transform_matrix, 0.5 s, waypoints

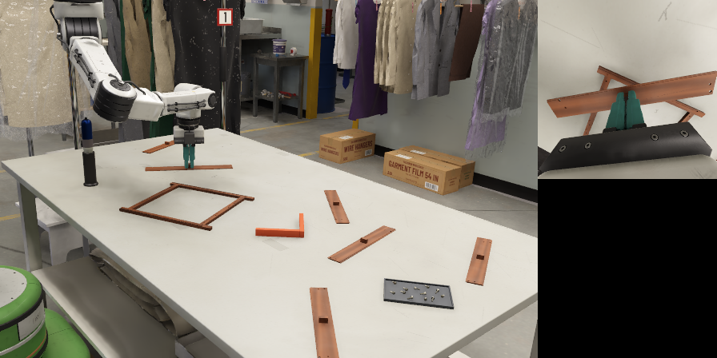R 578 -211 89, 0 1 -100, 88 -48 0, 7. Base. Camera -372 -1765 644, 61 73 -32, 77 -63 3
matrix: 0.479 0.878 0.000 0.578 0.878 -0.479 0.009 -0.211 0.008 -0.004 -1.000 0.089; gripper: 0.007
base: 0.000 0.000 0.000

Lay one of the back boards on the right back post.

matrix: 0.853 0.521 0.003 0.522 0.521 -0.853 0.004 -0.302 0.004 -0.002 -1.000 0.066; gripper: 0.005
